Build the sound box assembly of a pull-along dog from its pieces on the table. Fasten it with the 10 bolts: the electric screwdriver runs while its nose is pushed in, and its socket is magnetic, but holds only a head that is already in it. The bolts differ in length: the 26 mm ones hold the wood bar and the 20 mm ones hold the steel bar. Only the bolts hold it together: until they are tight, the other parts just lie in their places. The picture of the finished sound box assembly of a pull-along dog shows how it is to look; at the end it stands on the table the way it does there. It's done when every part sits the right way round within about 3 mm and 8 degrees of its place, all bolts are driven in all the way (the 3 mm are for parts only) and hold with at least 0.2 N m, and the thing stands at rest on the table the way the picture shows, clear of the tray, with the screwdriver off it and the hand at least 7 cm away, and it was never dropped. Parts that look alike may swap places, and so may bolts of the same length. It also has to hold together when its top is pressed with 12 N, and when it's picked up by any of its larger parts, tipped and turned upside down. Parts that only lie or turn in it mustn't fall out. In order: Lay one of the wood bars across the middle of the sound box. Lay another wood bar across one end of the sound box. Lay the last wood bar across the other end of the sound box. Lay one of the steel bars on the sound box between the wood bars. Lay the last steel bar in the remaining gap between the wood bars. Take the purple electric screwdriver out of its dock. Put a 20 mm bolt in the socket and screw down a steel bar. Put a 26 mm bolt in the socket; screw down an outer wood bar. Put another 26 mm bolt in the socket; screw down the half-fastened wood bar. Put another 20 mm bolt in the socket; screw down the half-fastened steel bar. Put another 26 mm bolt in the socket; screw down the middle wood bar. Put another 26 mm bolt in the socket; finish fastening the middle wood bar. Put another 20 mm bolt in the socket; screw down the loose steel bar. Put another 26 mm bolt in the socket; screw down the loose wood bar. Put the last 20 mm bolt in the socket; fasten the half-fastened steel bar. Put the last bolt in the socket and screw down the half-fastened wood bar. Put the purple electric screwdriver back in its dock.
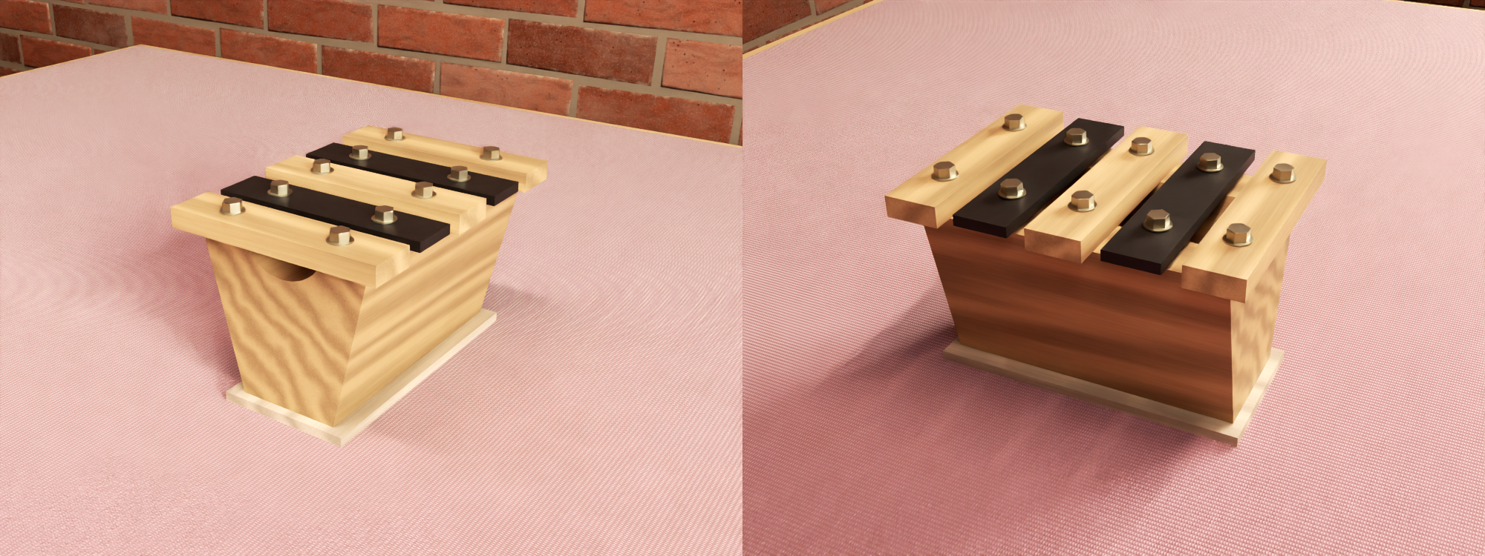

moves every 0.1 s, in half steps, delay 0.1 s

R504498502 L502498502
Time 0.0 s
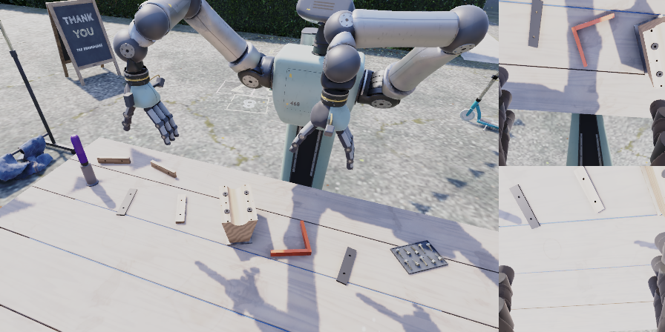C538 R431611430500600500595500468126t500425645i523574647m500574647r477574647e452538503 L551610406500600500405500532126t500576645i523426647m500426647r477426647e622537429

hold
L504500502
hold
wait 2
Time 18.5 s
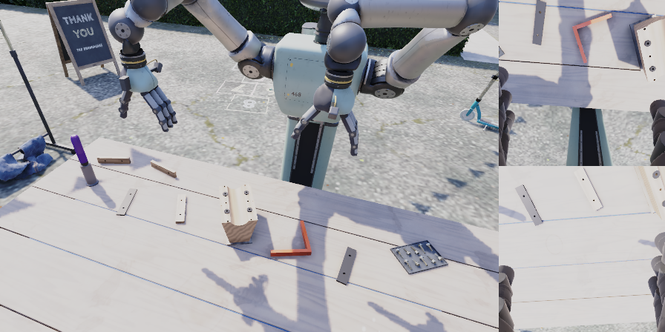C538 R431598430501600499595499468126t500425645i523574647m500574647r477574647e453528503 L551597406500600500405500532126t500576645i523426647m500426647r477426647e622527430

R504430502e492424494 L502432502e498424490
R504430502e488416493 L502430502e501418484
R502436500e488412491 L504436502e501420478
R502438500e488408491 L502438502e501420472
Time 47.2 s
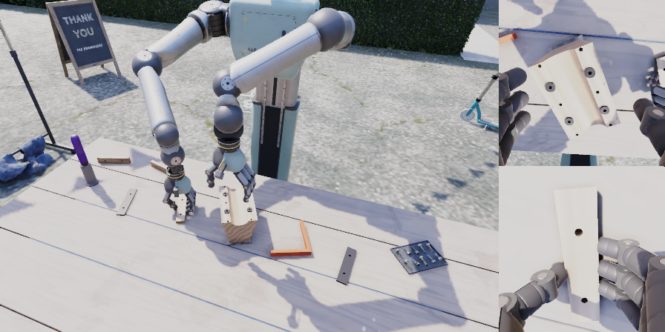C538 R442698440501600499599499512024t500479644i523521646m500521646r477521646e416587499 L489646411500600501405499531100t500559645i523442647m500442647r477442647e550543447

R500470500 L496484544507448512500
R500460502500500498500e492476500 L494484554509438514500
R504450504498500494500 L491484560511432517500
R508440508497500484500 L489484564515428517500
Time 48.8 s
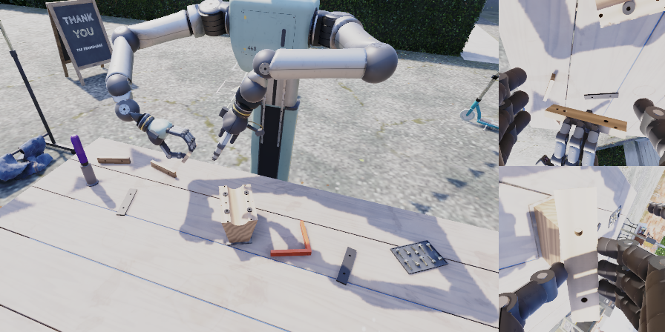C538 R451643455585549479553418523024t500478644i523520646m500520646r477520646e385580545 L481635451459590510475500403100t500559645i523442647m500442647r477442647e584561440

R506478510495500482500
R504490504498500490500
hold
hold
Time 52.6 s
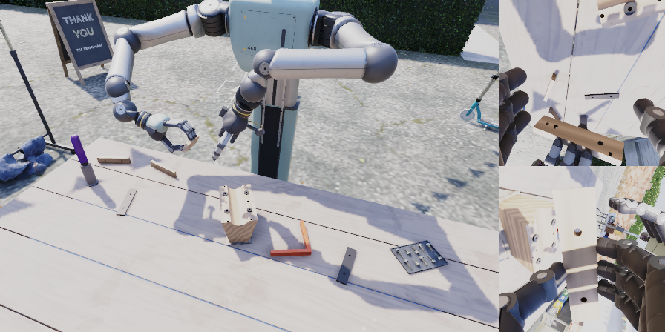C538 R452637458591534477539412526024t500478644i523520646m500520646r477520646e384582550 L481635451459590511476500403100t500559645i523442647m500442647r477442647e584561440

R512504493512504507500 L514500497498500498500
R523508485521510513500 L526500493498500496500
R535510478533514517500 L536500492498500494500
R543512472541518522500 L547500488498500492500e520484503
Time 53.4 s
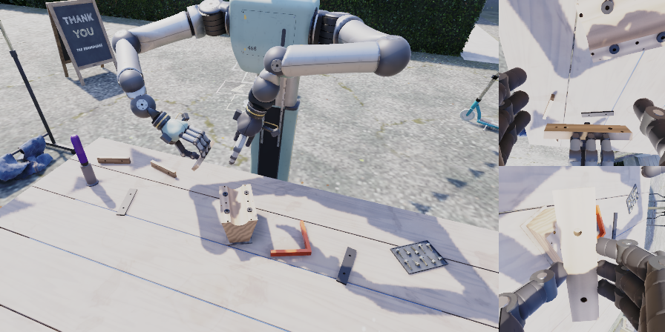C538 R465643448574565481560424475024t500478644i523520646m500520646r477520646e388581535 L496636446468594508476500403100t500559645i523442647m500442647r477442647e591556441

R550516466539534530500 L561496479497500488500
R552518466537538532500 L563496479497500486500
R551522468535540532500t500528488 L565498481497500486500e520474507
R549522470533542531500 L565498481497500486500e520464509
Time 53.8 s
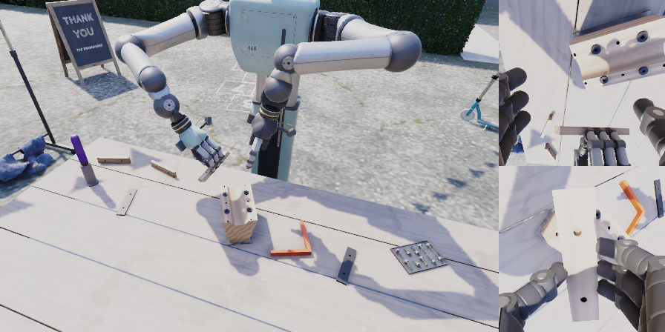C538 R475648440553584486562450439024t500478644i523520646m500520646r477520646e398580516 L509636440477597505476500403100t500559645i523442647m500442647r477442647e597554442

R547522468529544531500e586480406 L563498481497500486500
R550522466527544531500e596460406 L563500483497500486500e518468511
R552520464523544533500t500529487e612442407 L565500485497500488500
R548520466519544533500i500484494e626442418 L563500485497500488500e518474511
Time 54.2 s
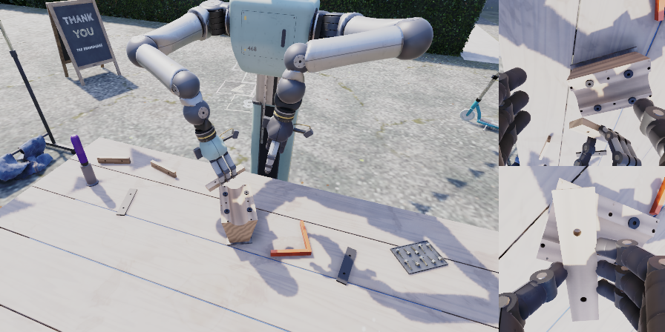C538 R485654433529596493546480414024t500478644i523520645m500520646r477520646e415575496 L524636436487599503475499403100t500559645i523442647m500442647r477442647e602546444

R544518466515544533500e635452432 L561500485497500488500e510466510
R537520472513538529500e632468448 L553498484497500488500
R527522481507528522500e608484467 L545496488498500490500e508488506
R515524489503520514500 L534496492498500492500
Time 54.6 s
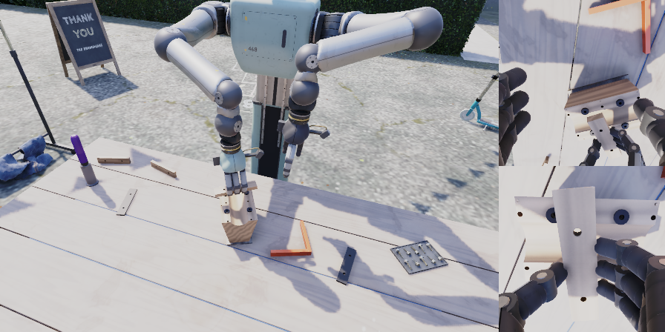C538 R493659426505600499521498402024t500478644i523520645m500520646r477520646e443565481 L536636432495600501475500403100t500559645i523442647m500442647r477442647e607541447

R504522496502510508500 L522494493498500494500e500486502
R498520504 L514498497498500494500
R498510504 L506496498e492486504
R500506504e504500498
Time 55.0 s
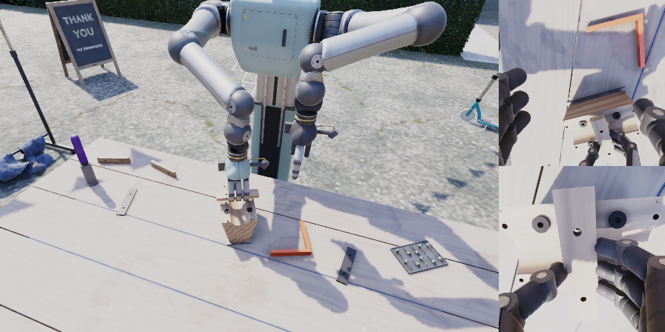C538 R495664424500600501514501401024t500478644i523520645m500520646r477520646e453566479 L542636430499600500475500403100t500559645i523442647m500442647r477442647e608538448

Le494494500
Re506498500
hold
L500502504
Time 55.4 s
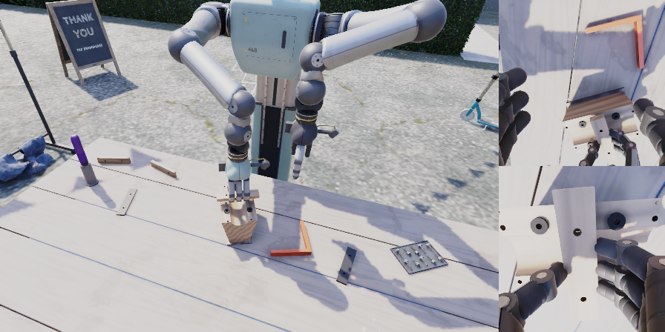C538 R495665424500600500515500401024t500478644i523520645m500520646r477520646e453565479 L542636430500600500475500403100t500559645i523442647m500442647r477442647e608536449

hold
hold
hold
hold
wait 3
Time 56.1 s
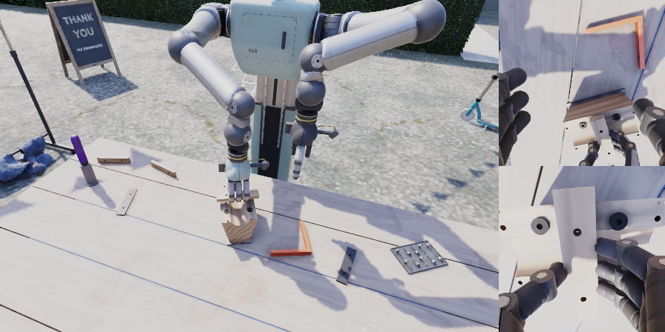C538 R495665424500600500515500401024t500478644i523520645m500520646r477520646e453565479 L542636430500600500475500403100t500559645i523442647m500442647r477442647e608537449

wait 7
R498500504
R498508502498502500500
R500514502498502502500
R498516502498502502500
R498514500
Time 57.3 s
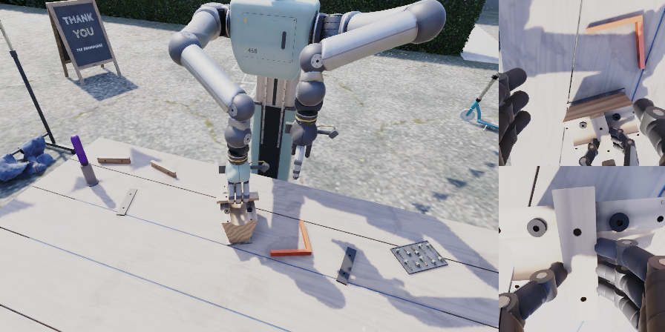C538 R495667424499600500514500401024t500478644i523520645m500520646r477520646e454567479 L542636430500600500475500403100t500559645i523442647m500442647r477442647e608537449

R498510500
R500504502
hold
R500500504
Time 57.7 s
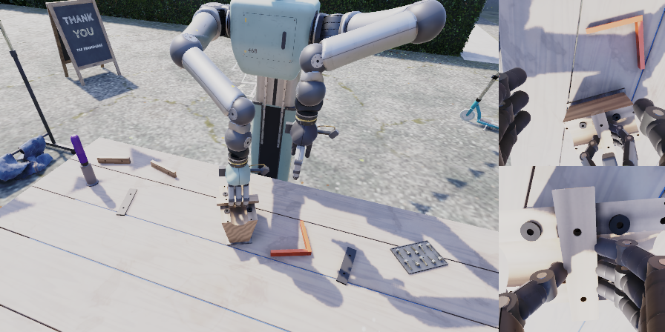C538 R495669424499600499513499401024t500478644i523520645m500520646r477520646e454568479 L542636430500600500475500403100t500559645i523442647m500442647r477442647e608537449

hold
hold
hold
hold
hold
Rr500483493
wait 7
R498498504
R496500506
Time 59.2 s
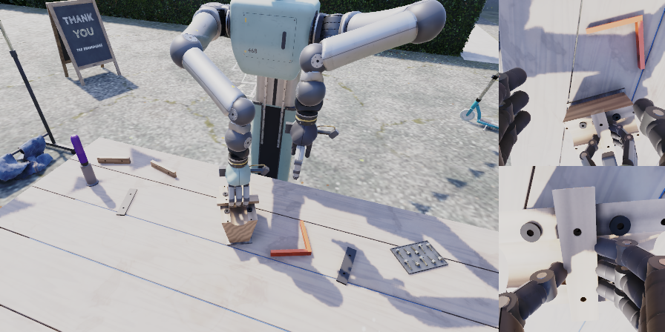C538 R495669424499600499513499401024t500478644i523520645m500520646r477519646e454568479 L542636430500600500475500403100t500559645i523442647m500442647r477442647e608537449

R496502506
R498504506
R500504504
hold
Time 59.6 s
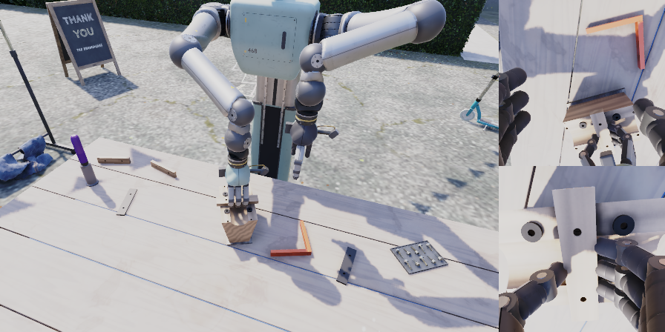C538 R495670424499600499513499401024t500478644i523520645m500520646r477519646e454569479 L542636430500600500475500403100t500559645i523442647m500442647r477442647e608537449

R500502504r500484494
hold
R498502504
R496500502
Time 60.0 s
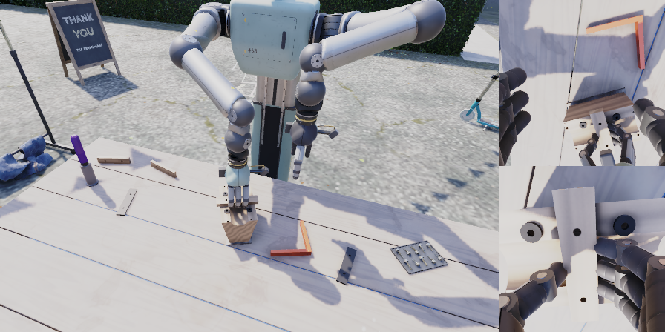C538 R494671424499600499513499401024t500478644i523520645m500520646r477519646e454569479 L542636430500600500475500403100t500559645i523442647m500442647r477442647e608537449

hold
R500500502t500529485i500486495m500485495r500485495
R500500502
R500500504
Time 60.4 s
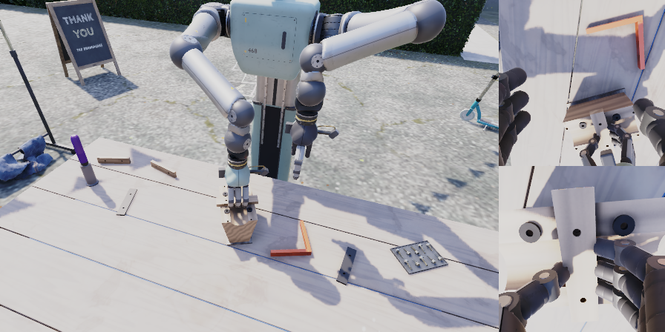C538 R494671424499600499513499401019t500481644i523518645m500517645r477517645e454569479 L542636430500600500475500403100t500559645i523442647m500442647r477442647e608537449

hold
hold
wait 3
Re498560508
hold
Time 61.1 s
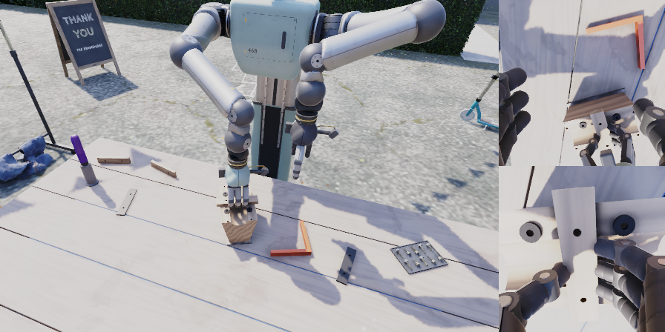C538 R494671424499600499513499401019t500481644i523518645m500518645r477518645e454569479 L542636430500600500475500403100t500559645i523442647m500442647r477442647e608537449

hold
R500500502500500502500
hold
hold
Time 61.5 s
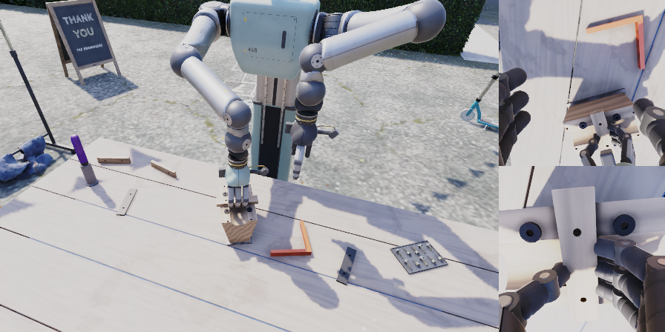C538 R494671424498600499513499401019t500481644i523518645m500518645r477518645e453577480 L542636430500600500475500403100t500559645i523442647m500442647r477442647e608537449

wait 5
Rt500526487i500487496m500486495r500486495
Rt500512495i500494498m500494498r500494498
Rt500499500i500500501m500500501r500500501
R500502504i500501500m500501500r500501500
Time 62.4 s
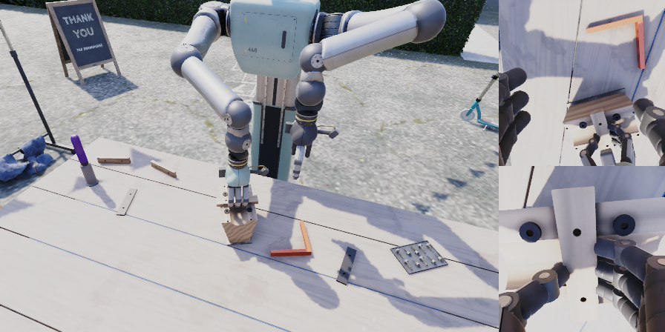C538 R494671424498600499513499401020t500480644i523518645m500518645r477518646e453577480 L542636430500600500475500403100t500559645i523442647m500442647r477442647e608537449

hold
Rt500501500i500501500m500501500r500501500
Rt500498500i500503500m500503500r500504500
Rt500494500i500507500m500507500r500507500
Rt500492501i500508501m500508501r500509501
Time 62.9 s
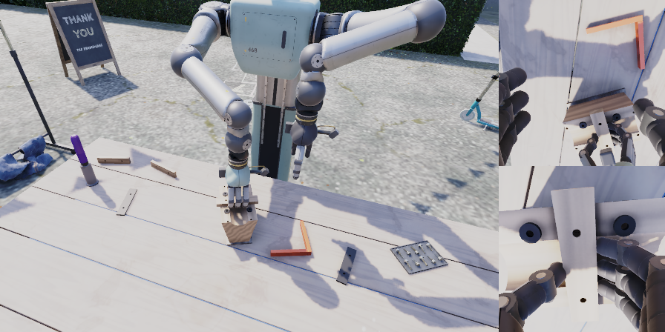C538 R494671424498600499513499401026t500477644i523521646m500521646r477521646e453577480 L542636430500600500475500403100t500559645i523442647m500442647r477442647e608537449

Rm500507501r500511502
Ri500504501r500511502
Rm500502500r500510501
Rt500498500r500510501
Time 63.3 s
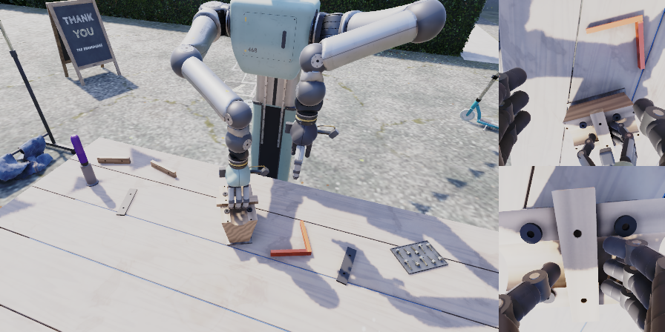C538 R495671425498600499513499401041t500470645i523529646m500529647r477526646e453577480 L542636430500600500475500403100t500559645i523442647m500442647r477442647e608537449

hold
hold
hold
Rr500506502
R498498502e504490498
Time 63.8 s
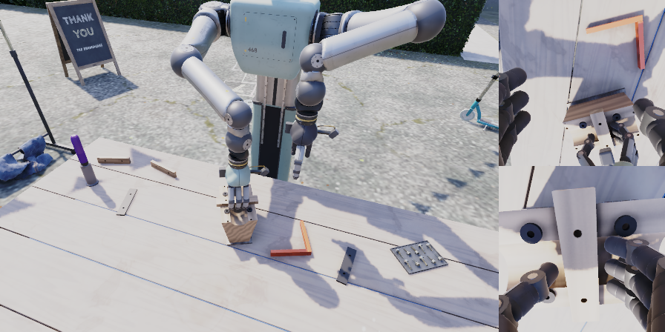C538 R494671425498600499513499401044t500468645i523529647m500530647r477531646e453577480 L542636430500600500475500403100t500559645i523442647m500442647r477442647e608537449

R498494502r500505502
R500488500e504482496
R502478502i500501500m500501500r500504501
R510462504t500496500i500505500m500504500r500506500e506466496
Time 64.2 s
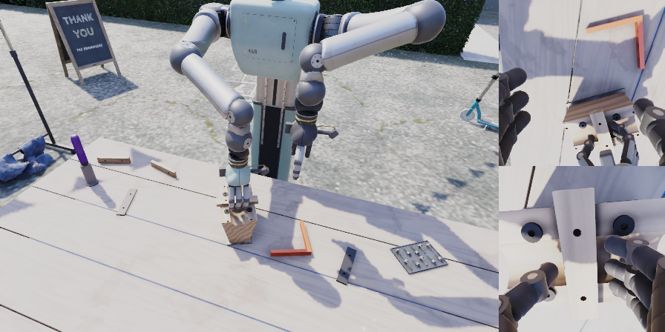C538 R495670424498600499513499401044t500468645i523529647m500530647r477534648e453574479 L542636430500600500475500403100t500559645i523442647m500442647r477442647e608537449

R518450505t500493500i500508500m500508500r500505499e514448495
R526448509t500493500r500502499e520446495 Le494496496
R528450509i500505500e522452497
R524462507t500497500
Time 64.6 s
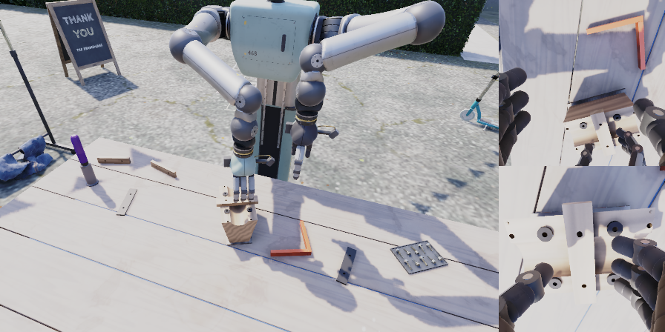C538 R499659425498600499513499401056t500463645i523536647m500536647r477539647e455564478 L542635430500600500475500403100t500559645i523442647m500442647r477442647e608538450

R514482509e516482499
R506490504
hold
hold
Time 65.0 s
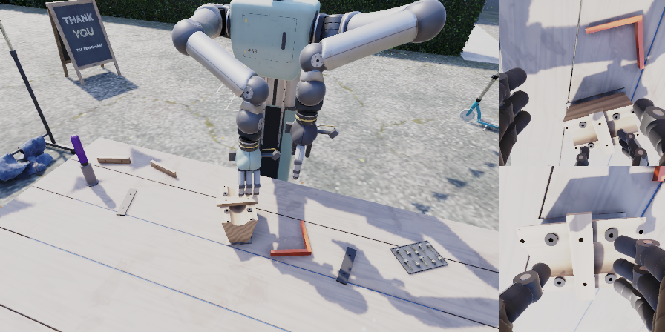C538 R502656426498600499513499401059t500461645i523538647m500537647r477538647e457558478 L542636430500600500475500403100t500559645i523442647m500442647r477442647e608537449

hold
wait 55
R498498504m500501500
R488498509500502500500t500496500i500504500m500504500r500504500
R473498519500506500500t500492500i500507500m500508500r500507500
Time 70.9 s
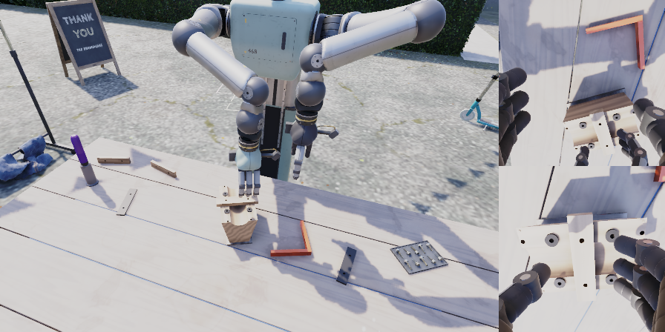C538 R502656426498600499513499401060t500461645i523538647m500538647r477538647e457559478 L542636430500600500475500403100t500559645i523442647m500442647r477442647e608537449

R455498530498510500500t500489500i500510500m500510500r500510500
R436500541498514498500t500488500i500511500m500511500r500511500e425496517
R422500549500518498500t500488500i500512500m500512500r500511500
R416498550500520498500t500489500i500511500m500511500r500510500
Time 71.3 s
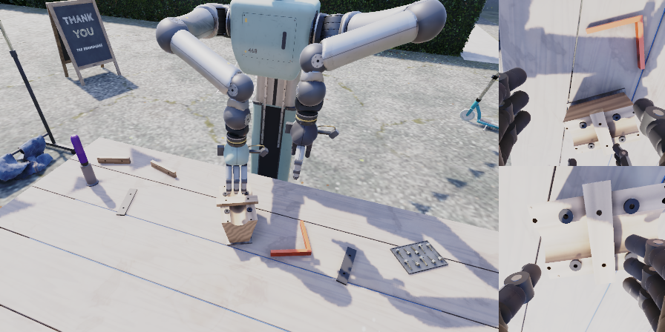C538 R491656433499600498504499400082t500450645i523549647m500549647r477549647e445558481 L542635430500600500475500403100t500559645i523442647m500442647r477442647e608537449

R414496552500520500500
R414494554502520500500e416496542
R413498556502518500500
R411500556500518500500
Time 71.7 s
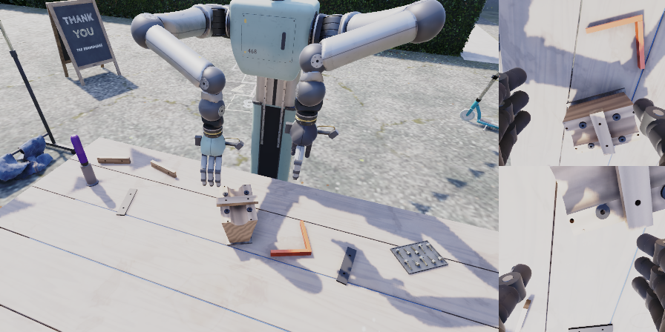C538 R473656444499600499489499401099t500442645i523558647m500558647r477557647e425557489 L542636430500600500475500403100t500559645i523442647m500442647r477442647e608537449

R412498552500520500500e425498555
R414500552502520498500
R414504550502518498500
R412510554500518500500
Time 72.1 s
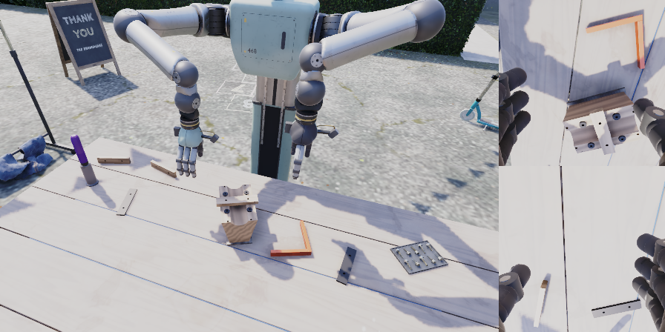C538 R454656455500600499475499403100t500441645i523558647m500558647r477557647e408557502 L542636430500600500475500403100t500559645i523442647m500442647r477442647e608537449

R416518552500518500500e445506566
R420530552500518500500
R424542549500518500500
R428554549502516500500
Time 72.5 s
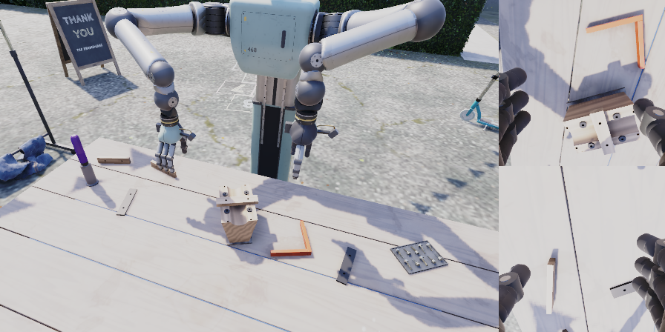C538 R435661466500600499462499408100t500441645i523558647m500558647r477557647e394559517 L542636430500600500475500403100t500559645i523442647m500442647r477442647e608536449

R428554543500514500500
R428550541500514500500
R438544533500514500500e484514537
R455538526500512500500 Le496506498
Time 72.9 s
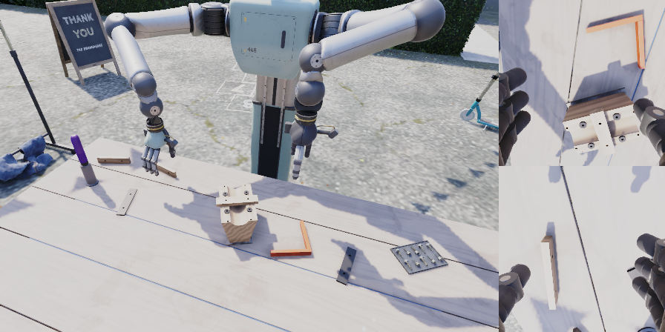C538 R419673475500600500452500412100t500441645i523558647m500558647r477557647e388566530 L542636430500600500475500403100t500559645i523442647m500442647r477442647e608536449

R471526517
R485514511500504502500
R494502504
hold
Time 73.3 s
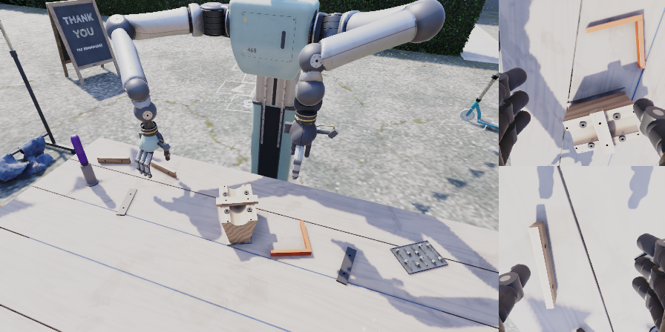C538 R413678478500600500447500415100t500441645i523558647m500558647r477557647e386568535 L542636430500600500475500403100t500559645i523442647m500442647r477442647e608537449

hold
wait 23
R504500502t500503500i500498500m500498500r500499500
R506504506t500507500i500495500m500495500r500496500
R509510512t500510500i500492500m500492500r500492500
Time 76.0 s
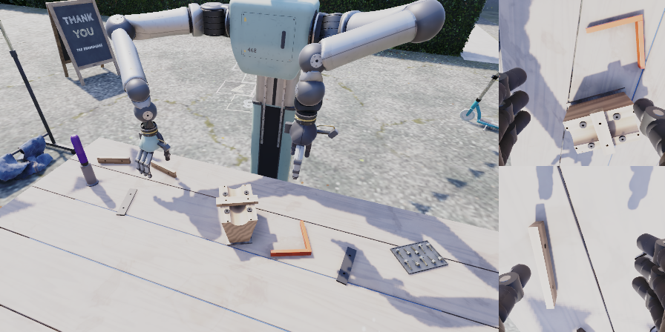C538 R414679478500600500447500415098t500442645i523557647m500557647r477557647e386568535 L542636430500600500475500403100t500559645i523442647m500442647r477442647e608537449

R515516521t500510500i500490500m500490500r500490500
R517522525i500489500m500489500r500489500
R517522527500502500500t500505500i500489500m500489500r500489500
R517522529t500505500i500489500m500488500r500489500e500508502
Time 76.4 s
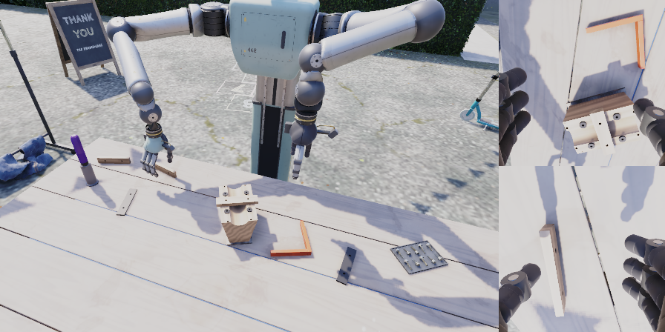C538 R416683482500600500447500415077t500452645i523546647m500546647r477546647e386570536 L542636430500600500475500403100t500559645i523442647m500442647r477442647e608537449

R519522527t500506500i500488500m500488500r500489500
R517520525t500507500i500488500m500488500r500489500
R517520523t500508500i500490500m500495500r500490500
R513522521500502500500t500509500i500495500m500495500r500494500
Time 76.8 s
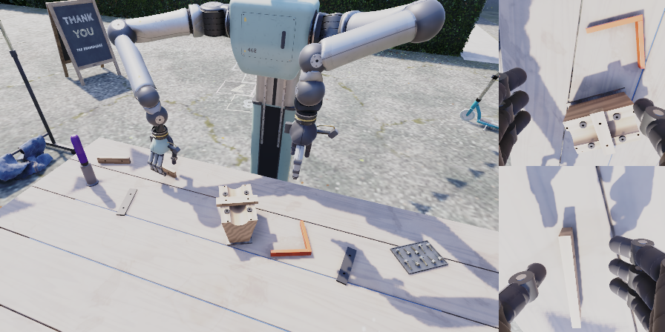C538 R420688488500600500447500415057t500457645i523532647m500532647r477533647e385572537 L542636430500600500475500403100t500559645i523442647m500442647r477442647e608537449

R507524512t500511500i500496500m500496500r500496500
R504524506t500501499m500498499r500498499
R502520502t500510497i500493498m500493498r500493498
R502516502t500520494i500489497m500488497r500489497
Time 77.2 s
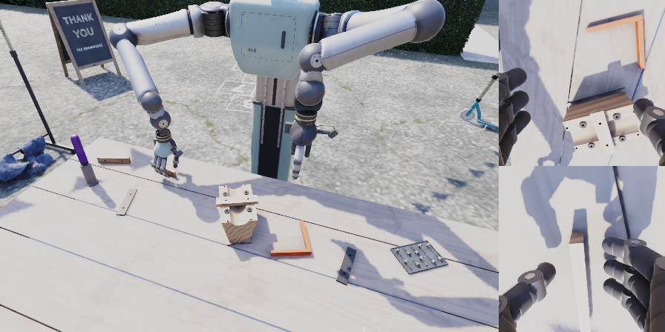C538 R421693490500600500446500416045t500465645i523527647m500528646r477527647e386575537 L542636430500600500475500403100t500559645i523442647m500442647r477442647e608537449

R502510500t500525493i500488497m500486497r500487497
R502504502t500497501i500505501m500504501r500505501
Rt500491504
Rr500509502
